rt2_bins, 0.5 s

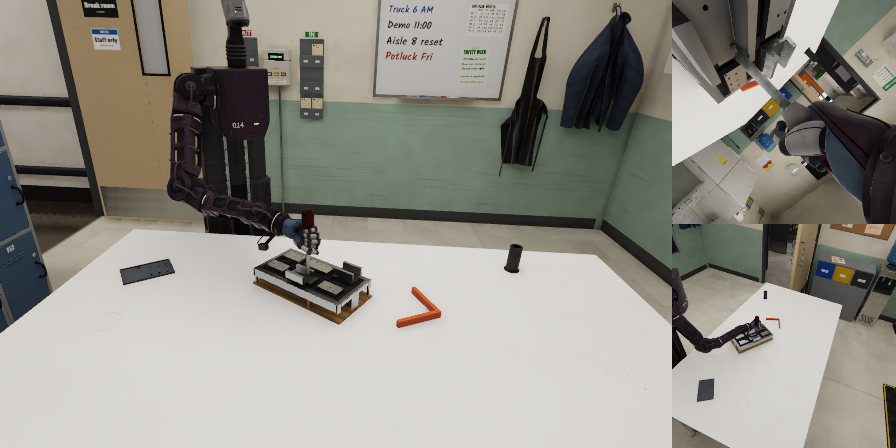R 612 22 185, 100 -4 -7, 2 98 -18, 0, tips 30 55 85, 16 29 61, 5 28 61, -7 23 58, -18 23 57. Base. Camera 1461 -366 671, -81 43 -41, 46 89 2

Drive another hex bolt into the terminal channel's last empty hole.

0 128 128 130 128 128 128 255 128 128 128 128 128 128 128 128 128 128 128 128 128 128 128 128 128 128
